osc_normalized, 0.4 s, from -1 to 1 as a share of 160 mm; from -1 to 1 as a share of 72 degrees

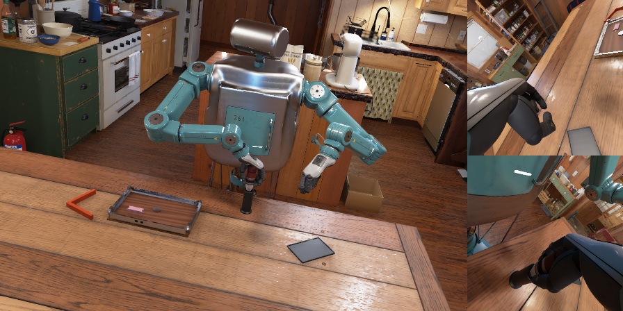R 285 49 133, 3 -3 -100, -24 97 -3, 25, tips 16 26 124, 24 66 125, 6 66 124. L 474 251 242, 0 0 -100, -86 51 0, 2, tips 18 -35 107, 18 -60 108, 7 -43 74. Base. Camera 1663 115 911, -89 -9 -44, -16 98 12

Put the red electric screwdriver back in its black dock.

[-0.008, -0.001, -0.021, 0.000, 0.000, 0.000, 0.78, 0.000, 0.000, 0.000, 0.004, -0.006, -0.007, 0.000, 0.000, 0.000, 0.000, 0.000, 0.000, 0.000, 0.000, 0.000, 0.96, 0.000, 0.000, 0.000, 0.000, 0.000, 0.000, 0.000, 0.000, 0.000, 0.000, 0.000, 0.000]
